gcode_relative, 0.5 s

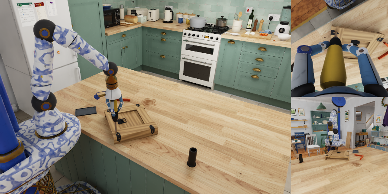R 337 -196 212, 4 2 -100, 82 57 5, 27, tips 0 -36 146, 12 6 145, -14 5 147. Base. Camera -382 -933 868, 70 51 -49, 59 -81 0

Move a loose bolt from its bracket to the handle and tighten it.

G91 G1 X7.6 Y10.3 Z10.6 A0.0 B-0.4 C-0.5 S12.7
M100 (index) 0.1 -1.0 0.1
